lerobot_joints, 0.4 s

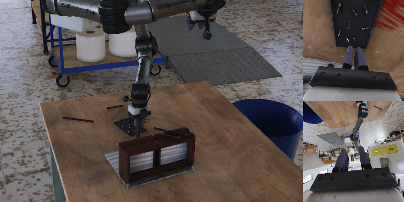R joints 93 19 -83 69 133 -100 -87, 540 -37 630, -55 39 -74, -58 -81 0, 31. L joints 3 20 -63 94 12 -78 37, 226 65 48, -1 0 -100, 41 91 0, 10. Torso joints 583. Base. Camera 1321 -1507 1174, -49 74 -46, 83 56 2
{"right_j1.pos": 93.3, "right_j2.pos": 19.4, "right_j3.pos": -82.7, "right_j4.pos": 68.9, "right_j5.pos": 132.8, "right_j6.pos": -99.7, "right_j7.pos": -87.3, "right_grip.pos": 33, "left_j1.pos": 3.2, "left_j2.pos": 20.0, "left_j3.pos": -63.3, "left_j4.pos": 93.9, "left_j5.pos": 12.3, "left_j6.pos": -77.7, "left_j7.pos": 37.3, "left_grip.pos": 10, "t1.pos": 583.3, "forward.pos": 0.0, "left.pos": 0.0, "turn_left.pos": 0.0}

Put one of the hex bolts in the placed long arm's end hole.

{"right_j1.pos": 93.3, "right_j2.pos": 19.4, "right_j3.pos": -82.7, "right_j4.pos": 68.9, "right_j5.pos": 132.8, "right_j6.pos": -99.7, "right_j7.pos": -87.3, "right_grip.pos": 33, "left_j1.pos": 2.6, "left_j2.pos": 19.4, "left_j3.pos": -61.9, "left_j4.pos": 93.3, "left_j5.pos": 11.7, "left_j6.pos": -77.4, "left_j7.pos": 39.9, "left_grip.pos": 11, "t1.pos": 583.3, "forward.pos": 0.0, "left.pos": 0.0, "turn_left.pos": 0.0}
